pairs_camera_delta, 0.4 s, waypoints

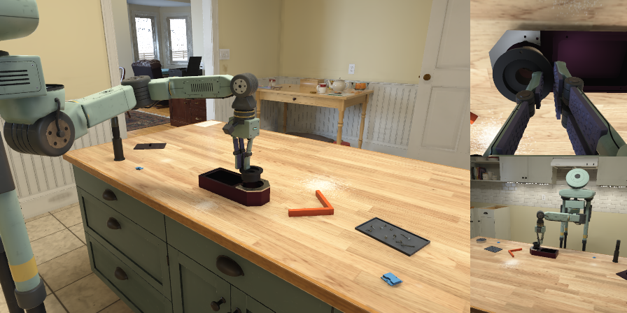R 28 22 1026, 0 95 32, -74 -22 63, 12. Base. Camera 1222, -1 -95 -32

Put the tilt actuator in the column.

position x=+0 y=+5 z=+1 rotation rx=+0.0 ry=+0.0 rz=+0.0 grip=-12 | base forward=+0 left=+0 turn_left=+0.0
